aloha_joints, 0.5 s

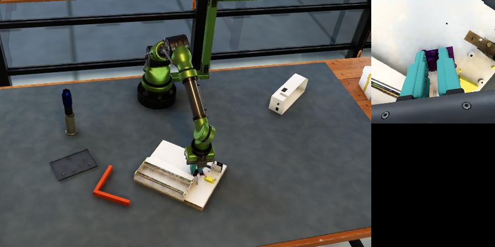R joints -3 46 6 81 -24 75 -12, 465 57 37, -17 0 -99, 1 100 0, 16. Camera 1477 -307 1243, -70 21 -68, 23 97 7
[-0.047, 0.795, 0.099, 1.417, -0.415, 1.303, -0.203, 0.17]

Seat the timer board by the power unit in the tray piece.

[-0.049, 0.788, 0.097, 1.412, -0.419, 1.319, -0.204, 0.00]
